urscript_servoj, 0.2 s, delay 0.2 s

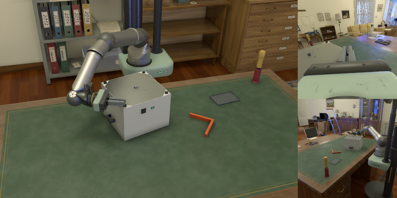R joints 44 66 10 52 77 99 64, 671 -249 214, 43 90 3, 90 -43 -3, 6. Torso joints 433. Base. Camera 1849 -495 1065, -78 25 -57, 29 96 2
servoj([0.7714, 1.1566, 0.1670, 0.9109, 1.3401, 1.7348, 1.1132])
rq_move(241)
set_torso([0.433])
set_base([0.000, 0.000, 0.0000])

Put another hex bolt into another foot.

servoj([0.7886, 1.1547, 0.2071, 0.9113, 1.3085, 1.7190, 1.1210])
rq_move(254)
set_torso([0.429])
